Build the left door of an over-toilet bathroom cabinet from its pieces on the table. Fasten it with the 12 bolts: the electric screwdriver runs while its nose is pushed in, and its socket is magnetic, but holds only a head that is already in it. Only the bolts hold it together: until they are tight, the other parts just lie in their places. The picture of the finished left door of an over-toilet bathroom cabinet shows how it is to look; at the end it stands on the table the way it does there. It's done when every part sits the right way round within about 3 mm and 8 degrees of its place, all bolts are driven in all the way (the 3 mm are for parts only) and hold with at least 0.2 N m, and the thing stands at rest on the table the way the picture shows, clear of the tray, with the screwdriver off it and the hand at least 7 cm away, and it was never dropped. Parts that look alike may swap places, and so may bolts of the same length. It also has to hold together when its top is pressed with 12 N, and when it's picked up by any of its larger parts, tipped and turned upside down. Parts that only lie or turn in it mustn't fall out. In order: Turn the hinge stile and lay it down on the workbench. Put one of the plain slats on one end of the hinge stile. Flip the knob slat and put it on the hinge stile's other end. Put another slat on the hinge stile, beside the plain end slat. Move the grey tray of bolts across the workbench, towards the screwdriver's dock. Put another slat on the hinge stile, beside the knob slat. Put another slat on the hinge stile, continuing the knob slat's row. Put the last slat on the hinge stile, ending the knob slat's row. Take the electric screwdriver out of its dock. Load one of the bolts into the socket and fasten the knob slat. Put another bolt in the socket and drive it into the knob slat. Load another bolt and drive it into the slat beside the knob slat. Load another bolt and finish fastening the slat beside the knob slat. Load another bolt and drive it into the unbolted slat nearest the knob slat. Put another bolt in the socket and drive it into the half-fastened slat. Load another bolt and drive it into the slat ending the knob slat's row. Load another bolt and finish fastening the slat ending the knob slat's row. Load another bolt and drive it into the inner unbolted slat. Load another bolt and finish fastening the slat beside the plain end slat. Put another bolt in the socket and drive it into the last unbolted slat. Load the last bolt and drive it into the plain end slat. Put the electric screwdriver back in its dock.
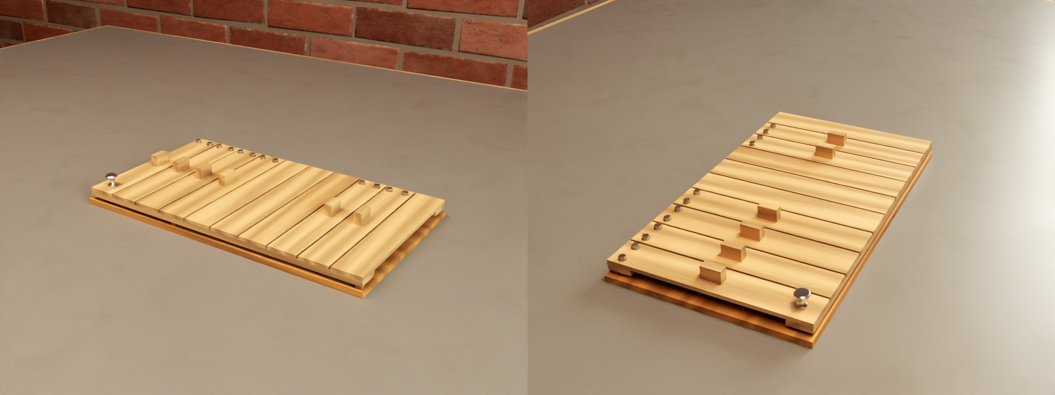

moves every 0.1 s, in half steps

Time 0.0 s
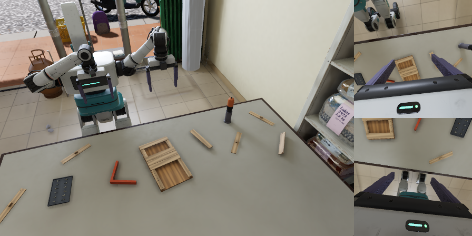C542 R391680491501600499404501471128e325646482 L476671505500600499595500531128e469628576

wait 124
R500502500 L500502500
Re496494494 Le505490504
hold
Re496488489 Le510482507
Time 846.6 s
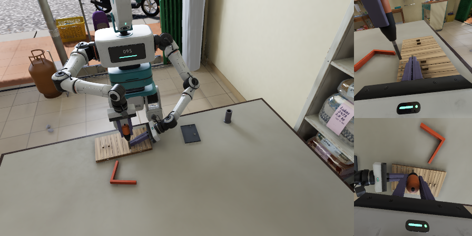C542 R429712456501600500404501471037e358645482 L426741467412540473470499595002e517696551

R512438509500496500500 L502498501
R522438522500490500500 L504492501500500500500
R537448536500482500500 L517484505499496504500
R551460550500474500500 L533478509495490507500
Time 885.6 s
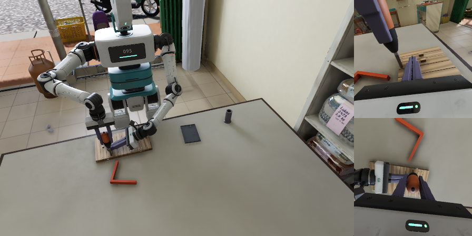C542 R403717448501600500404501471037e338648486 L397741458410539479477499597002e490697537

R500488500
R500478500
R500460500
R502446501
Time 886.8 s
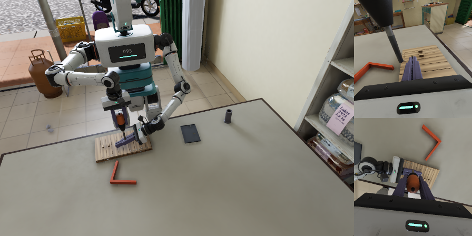C542 R424697460501600499409500459037e355638483 L408738461411537473470500595002e505700547

R581486545501486498500 L591498530496484509500
R572488540500486500500 L592498528496486509500
R560490533500490500500 L593498526496486509500
R541494523501494498500 L591498526496486509500
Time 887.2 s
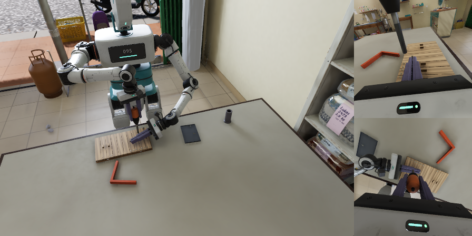C542 R442694470500600500414500449037e369636483 L431737469413530460458500591002e518703563

R523496513 L579494523497488507500
R510496506 L559492519498492506500
R506498502 L540492512499494504500
R502498501 L519494506
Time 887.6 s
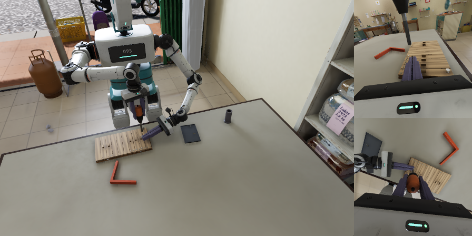C542 R446694472501600500415501448037e372636483 L445736473415525453451500587002e524703574

L506496502
hold
hold
hold
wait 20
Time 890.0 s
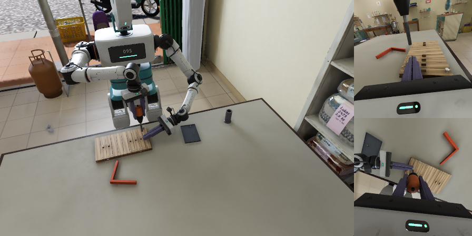C542 R446694472501600500415501448037e372636483 L446735473415525453451499587002e524702575

R500504500
R501516503
R501528503
R501538503
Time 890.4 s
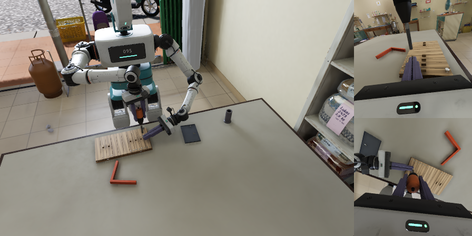C542 R446699472501600500415501448037e372638483 L446735473415525453451499587002e524702575

R501536503498500499500
R500524500
R498512499 L500498500
R498506499
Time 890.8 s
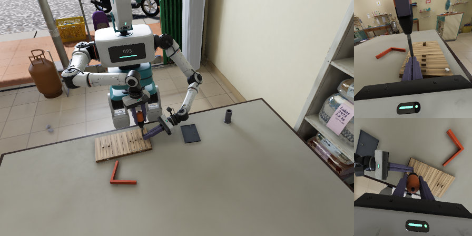C542 R446704472502600499415501448037e371641483 L446735473415525453451499587002e524702575

R500502500
hold
L500496500499500502500
hold
hold
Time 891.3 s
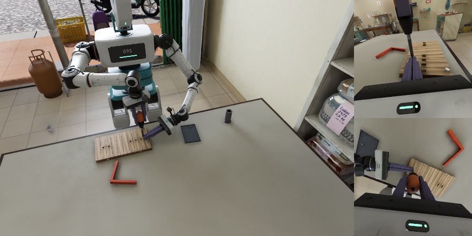C542 R446704472502600499415501448037e371641483 L446735473415525453451499587002e524702575

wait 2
R498502499 L500498500
R496504499
R498504499
R501502498499502502500
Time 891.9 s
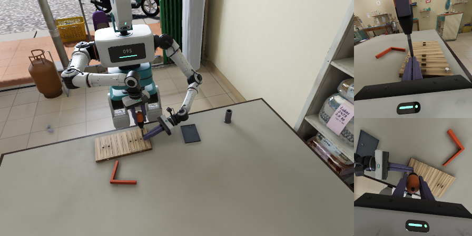C542 R446704472502600500415502448037e370642483 L446736473416525453451499587002e524702575

R504500500499516502500
R504500501499530502500
R501502503500534500500
R497502503501534498500
